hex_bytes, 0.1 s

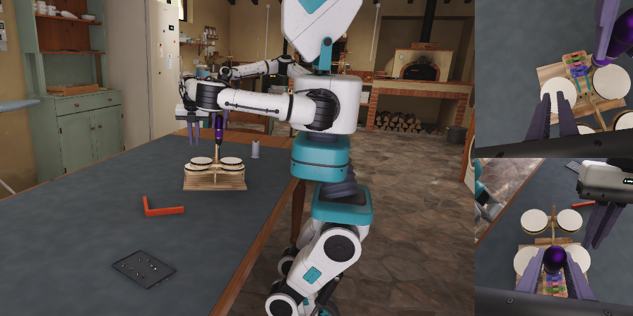R -68 306 1453, -5 79 -61, -100 0 8, 35. L -166 362 1394, 0 92 38, 100 0 0, 13. Base. Camera 1311, 1 29 96, 100 -4 0

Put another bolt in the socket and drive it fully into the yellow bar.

800800800800800800CE07F87C490D8258517AFE6A800800800
